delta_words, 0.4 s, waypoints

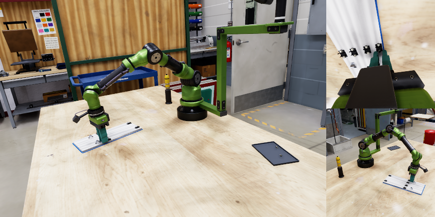R -310 449 917, 6 100 4, 65 -1 -76, 13. Camera 473, -3 33 94, 100 8 0

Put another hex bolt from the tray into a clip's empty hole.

R left 2 up 12 near 1 tipaway 0
